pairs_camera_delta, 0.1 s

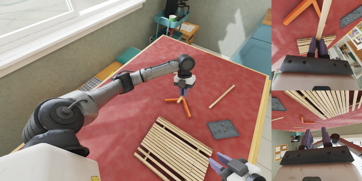R 294 255 421, -24 -5 97, -89 41 -20, 30. L 269 13 657, 16 86 48, 77 19 -60, 11. Base. Head 69 54. Camera 679, 0 -59 -81

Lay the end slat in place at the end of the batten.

R: position x=+19 y=-1 z=+1 rotation rx=+8.5 ry=-3.8 rz=+8.3 | L: position x=+22 y=+13 z=-53 rotation rx=-11.0 ry=-8.2 rz=-7.0 grip=-10 | base forward=+0 left=+0 turn_left=+0.0 | head pan=+0.1 tilt=+0.0
